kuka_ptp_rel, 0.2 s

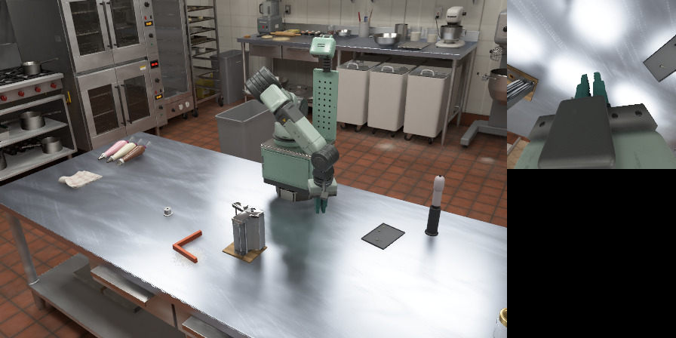R joints -9 56 50 110 -51 54 -134, 289 268 138, -14 -13 -98, -67 75 0, 11. Camera 1507 891 947, -72 -54 -43, -59 81 -4

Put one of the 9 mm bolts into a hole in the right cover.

PTP_REL {A1 -6.29, A2 2.57, A3 -0.02, A4 -1.57, A5 -1.18, A6 1.69, A7 -0.45}
